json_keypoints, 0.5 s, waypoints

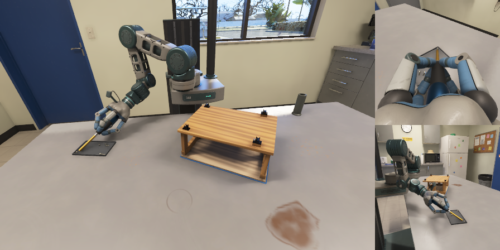R 329 -438 60, 57 -69 -45, -75 -21 -63, 18, tips 0 -18 155, 19 0 155, 0 18 155, -19 0 155. Base. Camera 1024 -125 448, -86 10 -51, 14 99 -4
{"arm": {"points": [261.0, -354.8, 113.5, 343.4, -433.6, 71.8, 315.4, -441.5, 48.2], "thumb": [0.0, -18.1, 154.8], "index": [18.7, 0.0, 155.1], "middle": [0.0, 18.4, 155.2], "ring": [-18.6, 0.0, 155.2]}, "base": [0.0, 0.0, 0.000]}

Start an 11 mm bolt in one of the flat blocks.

{"arm": {"points": [265.9, -362.3, 111.6, 342.5, -442.8, 65.0, 325.7, -447.5, 50.9], "thumb": [0.0, 0.8, 143.7], "index": [-13.6, 0.0, 132.9], "middle": [0.0, -13.7, 133.2], "ring": [16.3, 0.0, 129.2]}, "base": [0.1, -0.1, 0.000]}
